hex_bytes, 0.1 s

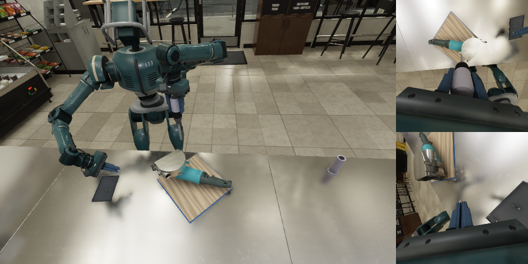R -444 735 572, 66 72 20, -48 62 -62, 2. L -108 420 613, 0 100 0, -91 0 41, 38. Base. Camera 1618, -4 67 74, 100 6 0

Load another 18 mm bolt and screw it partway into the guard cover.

8737D785783187F661F93800800800800800800FFC800800800
